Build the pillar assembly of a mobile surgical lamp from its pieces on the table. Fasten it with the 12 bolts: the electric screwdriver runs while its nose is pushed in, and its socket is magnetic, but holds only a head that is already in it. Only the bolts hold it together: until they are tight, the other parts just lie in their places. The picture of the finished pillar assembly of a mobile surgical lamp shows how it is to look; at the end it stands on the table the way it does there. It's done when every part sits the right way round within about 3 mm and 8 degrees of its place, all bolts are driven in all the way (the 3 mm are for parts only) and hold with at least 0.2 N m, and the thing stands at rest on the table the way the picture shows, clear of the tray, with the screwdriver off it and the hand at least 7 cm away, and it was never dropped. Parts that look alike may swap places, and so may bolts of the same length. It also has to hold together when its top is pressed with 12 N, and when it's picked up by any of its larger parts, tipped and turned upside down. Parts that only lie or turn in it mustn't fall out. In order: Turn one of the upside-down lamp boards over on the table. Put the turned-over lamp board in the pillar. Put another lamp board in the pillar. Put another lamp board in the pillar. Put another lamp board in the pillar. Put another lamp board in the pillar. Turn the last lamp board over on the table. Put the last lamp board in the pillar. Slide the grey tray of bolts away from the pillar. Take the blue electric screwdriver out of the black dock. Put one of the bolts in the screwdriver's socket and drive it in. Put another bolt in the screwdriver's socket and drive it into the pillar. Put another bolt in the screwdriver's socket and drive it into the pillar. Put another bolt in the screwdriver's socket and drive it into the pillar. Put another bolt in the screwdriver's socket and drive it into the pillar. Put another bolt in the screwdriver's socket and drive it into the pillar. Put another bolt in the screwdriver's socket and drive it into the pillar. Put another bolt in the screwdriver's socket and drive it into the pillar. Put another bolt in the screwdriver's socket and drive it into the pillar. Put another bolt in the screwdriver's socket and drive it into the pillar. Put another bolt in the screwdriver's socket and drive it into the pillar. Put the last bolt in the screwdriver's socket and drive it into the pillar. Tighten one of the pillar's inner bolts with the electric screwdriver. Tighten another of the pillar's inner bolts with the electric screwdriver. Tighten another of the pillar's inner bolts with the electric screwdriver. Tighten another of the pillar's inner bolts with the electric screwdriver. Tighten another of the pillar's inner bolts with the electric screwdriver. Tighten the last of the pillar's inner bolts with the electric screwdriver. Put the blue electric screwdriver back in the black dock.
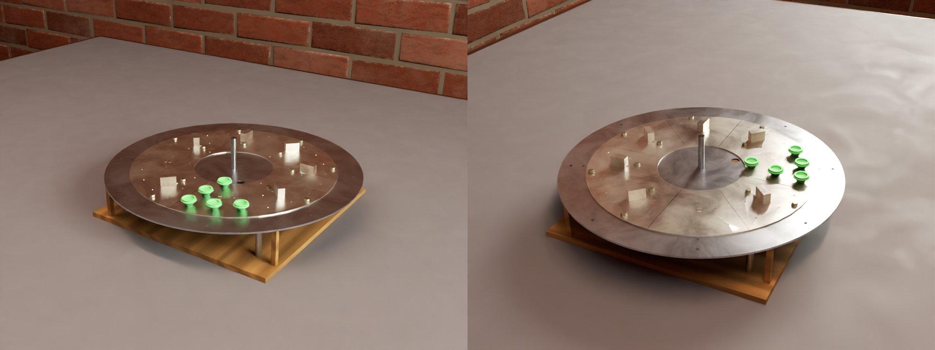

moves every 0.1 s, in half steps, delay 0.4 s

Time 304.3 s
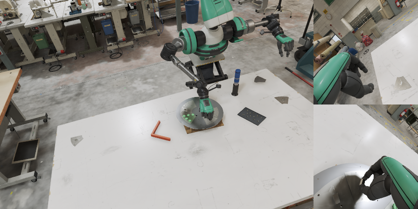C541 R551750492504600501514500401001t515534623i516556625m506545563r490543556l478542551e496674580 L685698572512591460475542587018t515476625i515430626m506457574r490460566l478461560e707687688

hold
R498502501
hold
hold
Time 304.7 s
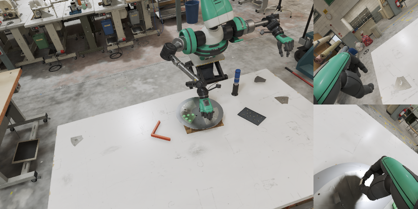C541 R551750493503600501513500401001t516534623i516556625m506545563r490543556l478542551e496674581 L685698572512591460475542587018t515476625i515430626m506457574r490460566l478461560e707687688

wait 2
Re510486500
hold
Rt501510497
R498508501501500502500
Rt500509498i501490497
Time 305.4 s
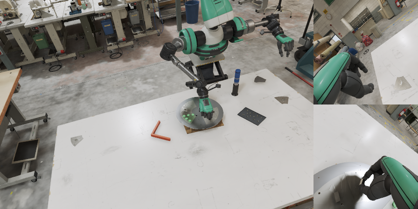C541 R551750493504600501513500401001t516534623i516556625m506545563r490543556l478542551e496674581 L685698572512591460475542587018t515476625i515430626m506457574r490460566l478461560e707687688

hold
Ri502491497
R498502501t501510497
hold
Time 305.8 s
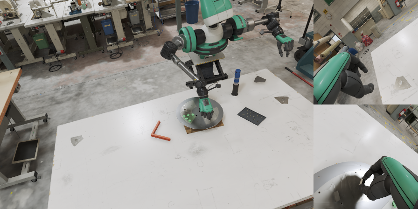C541 R551750493503600501513501401001t516534624i516555625m506545563r490543556l478542551e497672581 L685698572512591460475542587018t515476625i515430626m506457574r490460566l478461560e707685689

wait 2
Rt500507498i500494498
Rt500501500i500499500
Rt500499500i500501500
Rt500499500i500502500
Rt500498500i500502500
hold
Rt500497500i500503500
Rt500497500i500504500
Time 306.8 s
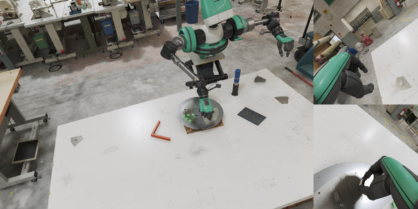C541 R551750493503600501513500401003t515532624i517556625m506545563r490543556l478542551e497672581 L685698572512591460475542587018t515476625i515430626m506457574r490460566l478461560e707685689

Rt500496500
hold
Rt500495500i499504501
R500500500i499505501
Rt500494501i499509501m500499503r500499503l500499502
R500498500t500498501i499510501m500500506r500499505l500499504
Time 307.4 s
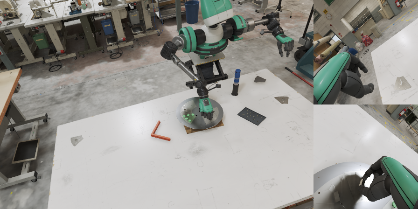C541 R551750493503600501513501401007t515530624i517559624m506545563r490543556l478542551e497672581 L685698572512591460475542587018t515476625i515430626m506457574r490460566l478461560e707685689

R498496501i498512501m500500506r500499505l500499504
R497492500i498509501m500500506r500499505l500499505
R499486498t500499500i499508500m500499505r500499504l500499504
R502478499t500499500i500500499m500500502r500498504l501499503
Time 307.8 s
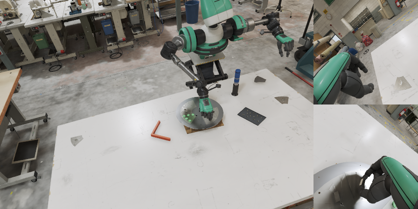C541 R551750493503600501513501401013t515525624i516562625m506544564r490543557l478542551e497672581 L685698572512591460475542587018t515476625i515430626m506457574r490460566l478461560e707685689

R500474500i501496500m500500502l501499502
R500472500
R500476500i500497500
R500486500
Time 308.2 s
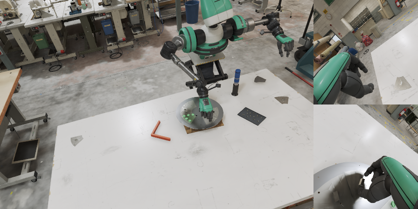C541 R551748493503600501513501401020t515524625i514575626m506543573r490541564l478540558e497671581 L685698572512591460475542587018t515476625i515430626m506457574r490460566l478461560e707685689

hold
hold
hold
hold
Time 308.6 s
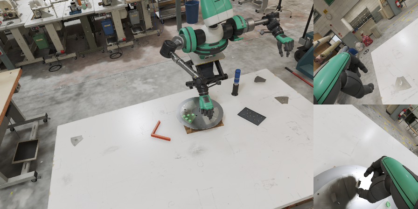C541 R551743493503600501513501401018t515524625i515571626m506543574r490540566l479539559e496670582 L685698572512591460475542587018t515476625i515430626m506457574r490460566l478461560e707685689

hold
hold
hold
hold
hold
R500498500
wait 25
R500488500
R500466500
R500440503
R497420513
R495412522
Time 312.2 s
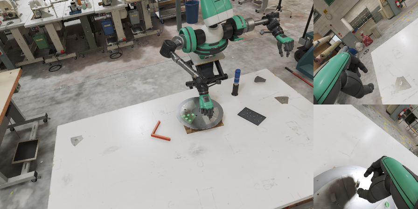C541 R551743493503600501513501401018t515524625i515570625m506543574r490540566l479539559e496669582 L685698572512591460475542587018t515476625i515430626m506457574r490460566l478461560e707685689

R490414529
R490428529
R492444522
R496466514
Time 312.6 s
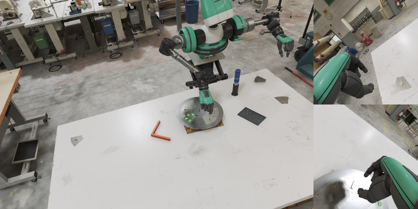C541 R550731494503600501513500401018t515524625i515570625m506543574r490540566l479539559e494665584 L685698572512591460475542587018t515476625i515430626m506457574r490460566l478461560e707685689

R497486505
R498496501
hold
hold
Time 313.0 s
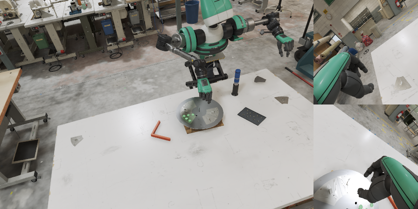C541 R549716500503600501513500401018t515524625i515570625m506543574r490540566l479539559e490660589 L685698572512591460475542587018t515476625i515430626m506457574r490460566l478461560e707685689

hold
hold
hold
hold
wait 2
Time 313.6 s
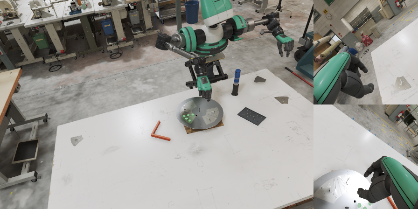C541 R548714500503600501513501401018t515524625i515570625m506543574r490540566l479539559e489660590 L685698572512591460475542587018t515476625i515430626m506457574r490460566l478461560e707685689

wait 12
R494496499
R483490498497502503500
R470484499495504504500
R459480500495506504500
R449474501494508505500e478490523
R440470503492508506500
R431466505492510506500e471488534
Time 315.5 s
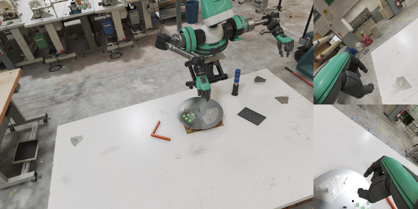C541 R546712500502600500512499401018t515524625i515570625m506543574r490540566l479539559e488660591 L685698572512591460475542587018t515476625i515430626m506457574r490460566l478461560e707685689

R421466508492510506500e469488538
R416464512491512505500
R415468516491512505500e463500546
R416474520493512504500e464500548
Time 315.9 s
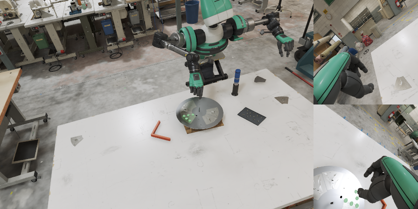C541 R534707500498600495507495400018t515524625i515570625m506543574r490540566l479539559e484658595 L685698572512591460475542587018t515476625i515430626m506457574r490460566l478461560e707685689

R420476525493512504500e463508546
R425482528493512501500e463518546
R433492529494510499500e465526545
R446500529496508498500e468534540
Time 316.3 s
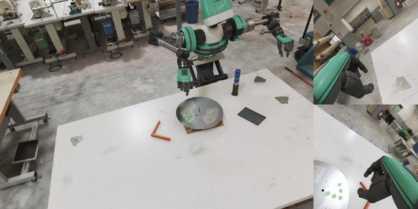C541 R516700503494599488498488401018t515524625i515570625m506543574r490540566l479539559e476658604 L685698572512591460475542587018t515476625i515430626m506457574r490460566l478461560e707685689

R460504528496504495500e470538535
R475510526495502494500e472544529
R491510523495500494500e478546521
R508514519495496494500
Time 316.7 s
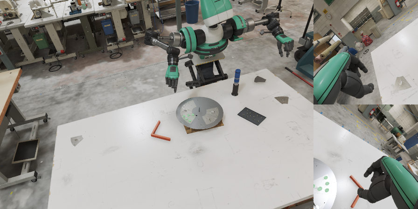C541 R501697508493598483490483402018t515524625i515570625m506543574r490540566l479539559e467662615 L685698572511591460475542587018t515476625i515430626m506457574r490460566l478461560e707685689

R524516514495492494500
R539508509495490494500e496542498
R550504510493488495500e498538491 Le500500500
R562500509493486495500
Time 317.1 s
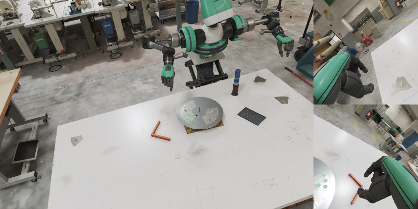C541 R497699514498598479489479403018t515524625i515570625m506543574r490540566l479539559e461671621 L685698572512591460475542587018t515476625i515430626m506457574r490460566l478461560e707684689

R570484507490484498500
R572494508492482499500e510536471
R575484506489482499500e511524473
R576478507490482500500e513518471
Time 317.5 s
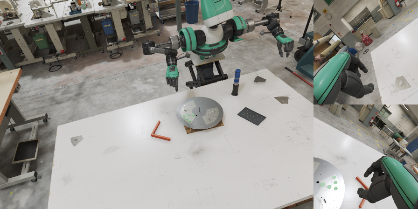C541 R506701515504597475496475403018t515524625i515570625m506543574r490540566l479539559e460683621 L685698571512591460475542587018t515476625i515430626m506457574r490460566l478461560e707686689

R573478510490482500500
R566474510490484500500e514508473
R560480513491486502500
R551478512491488502500e513502479
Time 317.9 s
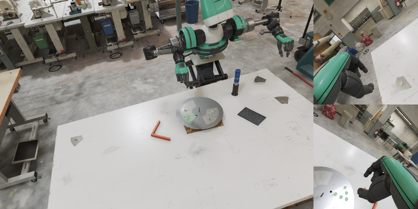C541 R522698517508595469508468406018t515524625i515570625m506543574r490540566l479539559e462690615 L685698572512591460475542587018t515476625i515430626m506457574r490460566l478461560e707685689

R545482510491490502500
R533482509493492501500e508496488
R525492508496494501500
R514492504
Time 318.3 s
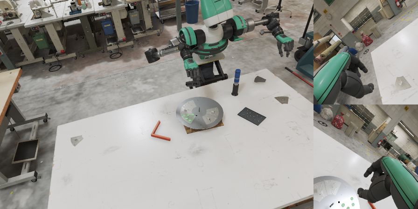C541 R536693519511592463519462410018t515524625i515570625m506543574r490540566l479539559e465693609 L685698572512591460475542587018t515476625i515430626m506457574r490460566l478461560e707685689

R507498502498498501500
R501498502500498500500
hold
hold
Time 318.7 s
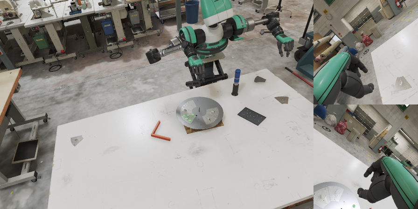C541 R543690520512591460524458413018t515524625i515570625m506543574r490540566l479539559e467693606 L685698572512591460475542587018t515476625i515430626m506457574r490460566l478461560e707685689

hold
hold
hold
hold
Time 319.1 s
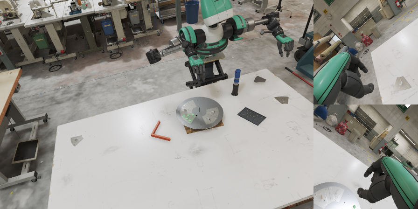C541 R543690520512591460525458413018t515524625i515570625m506543574r490540566l479539559e467693605 L685698572512591460475542587018t515476625i515430626m506457574r490460566l478461560e707685689

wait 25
Re510522490
Re516542482
R502500499e522550479
R502498499e527552480
Re533556478
Re541562477
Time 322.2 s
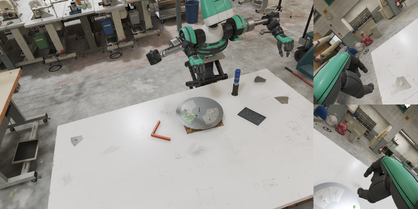C541 R543690521512591460525458413018t515524625i515570625m506543574r490540566l479539559e469697603 L685698572512591460475542587018t515476625i515430626m506457574r490460566l478461560e707685689

Re549566475
Re556562474
Re558558476
hold
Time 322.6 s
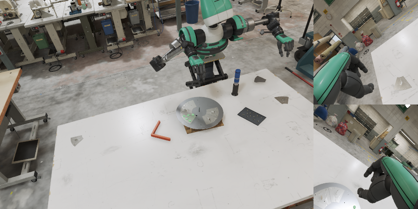C541 R543690521512591460525458413018t515524625i515570625m506543574r490540566l479539559e474706600 L685698572512591460475542587018t515476625i515430626m506457574r490460566l478461560e707685689

Re515510496
R498498501
hold
hold
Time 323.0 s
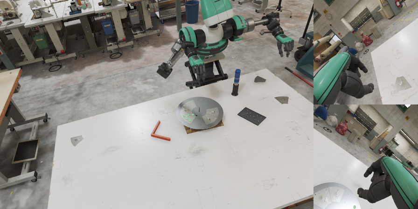C541 R544690520513591460525458413018t515524625i515570625m506543574r490540566l479539559e485719595 L685698572512591460475542587018t515476625i515430626m506457574r490460566l478461560e707685689

hold
hold
hold
hold
hold
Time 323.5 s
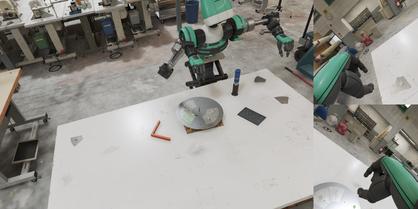C541 R543690520512591460525458413018t515524625i515570625m506543574r490540566l479539559e487720594 L685698572512591460475542587018t515476625i515430626m506457574r490460566l478461560e707685689

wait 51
R500498500 L500496500
Re504506489 Le502512496
Re505512481 Le502522493
R500502500e505514481 L500502500e502526493
R500500500 L500502500
R500498503
L500498503
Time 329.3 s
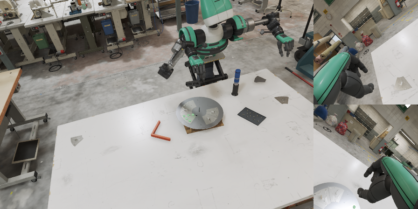C541 R543690521512591460525458413018t515524625i515570625m506543574r490540566l479539559e487722593 L685698572511591460475542587018t515476625i515430626m506457574r490460566l478461560e707687688

hold
hold
R500500497
hold
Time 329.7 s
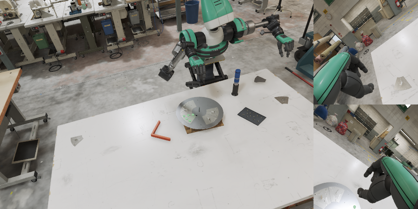C541 R543690520512591460525458413018t515524625i515570625m506543574r490540566l479539559e488722591 L685698571512591460475542587018t515476625i515430626m506457574r490460566l478461560e708689688

hold
hold
hold
hold
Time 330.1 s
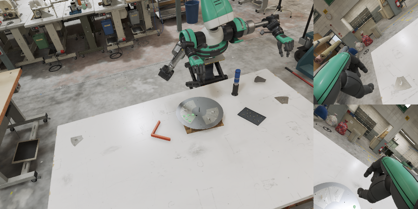C541 R543690520512591460525458413018t515524625i515570625m506543574r490540566l479539559e488722591 L685698572512591460475542587018t515476625i515430626m506457574r490460566l478461560e708689688

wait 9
L500500500
L501512486506508501500
L503530469511518501500
L506554451517530502500
L506570438520540502500
L505578431524544501500
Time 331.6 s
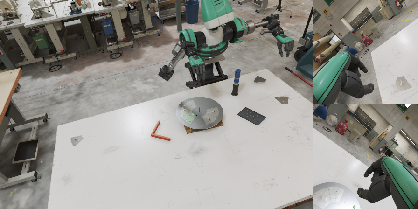C541 R543690520512591460525458413018t515524625i515570625m506543574r490540566l479539559e488722591 L685698571511591460475541588018t515476625i515430626m506457574r490460566l478461560e708689687

L502584431526544500500
L499588433523542496500
L499590439520542496500
L500592443519538495500
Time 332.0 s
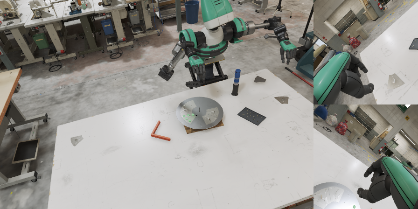C541 R543690520512591460525458413018t515524625i515570625m506543574r490540566l479539559e488722591 L686709562503595469493531595018t515476625i515430626m506457574r490460566l478461560e709691679

L501594448516532494500
L500590453513526494500
L501584460510520497500
L500568474506514498500e482518460
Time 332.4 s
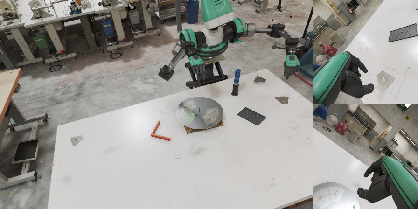C541 R543690520512591460525458413018t515524625i515570625m506543574r490540566l479539559e488722591 L686728549498599487525513596018t515476625i515430626m506457574r490460566l478461560e708699659

L501550489503506497500
L500528497500502497500
L500508500
hold
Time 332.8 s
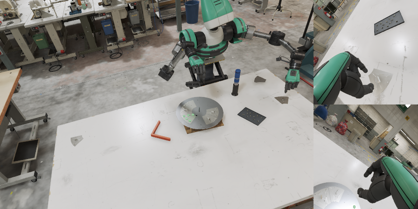C541 R543690520512591460525458413018t515524625i515570625m506543574r490540566l479539559e488722591 L686749538499600500545501589018t515476625i515430626m506457574r490460566l478461560e701706642

hold
hold
hold
hold
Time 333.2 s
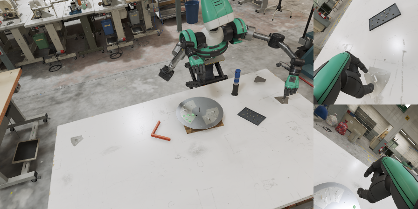C541 R543690520512591460525458413018t515524625i515570625m506543574r490540566l479539559e488723591 L686754537500600500547500588018t515476625i515430626m506457574r490460566l478461560e701707641

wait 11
L499506498
L495524497
L493538495
L495538497500502500500
L496528498
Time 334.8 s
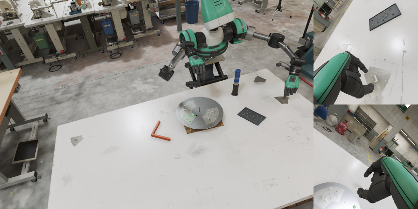C541 R543690520512591460525458413018t515524625i515570625m506543574r490540566l479539559e488723591 L686754537500600500547500588018t515476625i515430626m506457574r490460566l478461560e701707641

L497512500
hold
hold
hold
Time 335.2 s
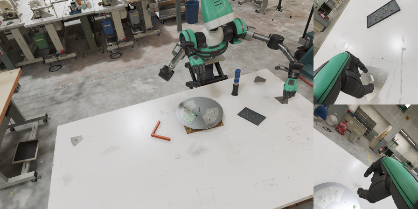C541 R543690520512591460525458413018t515524625i515570625m506543574r490540566l479539559e488723591 L685761536500600500548500588018t515476625i515430626m506457574r490460566l478461560e700710640

Li501500500
Lt500494500i500505500
hold
Lt500493500i500506500
Lt500494500i500501500
Lt501496499i501503499
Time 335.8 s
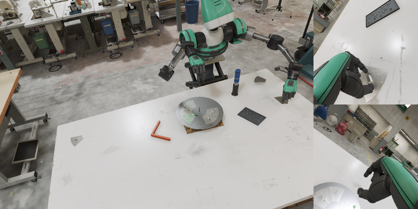C541 R543690520512591460525458413018t515524625i515570625m506543574r490540566l479539559e488723591 L685762536500600500548500588018t515476625i515430625m506457574r490460566l478461560e699710640

Lt501492497i501507498m500500498r500500498l501500498
Lt501488496i501511497m500500497r500500497l501500497
Li501508498m500500497r500500497
Lt501489497i501507498m500500497r500500497l501500497
